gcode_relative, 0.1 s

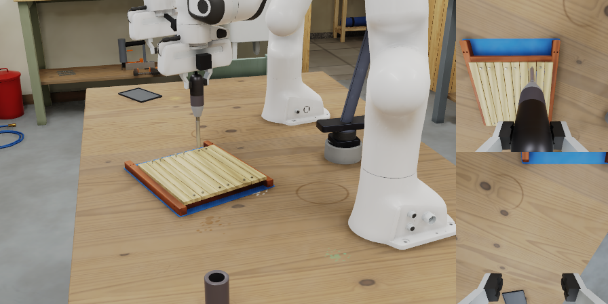R 440 -331 259, -5 14 -99, 93 36 0, 60. L 388 -72 223, 1 0 -100, -93 -36 0, 36. Camera 587 1299 625, -18 -90 -40, -98 21 -2

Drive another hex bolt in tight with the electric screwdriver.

T2 G91 G1 X12.6 Y5.0 Z1.8 A0.0 B0.0 C0.0 S0.0
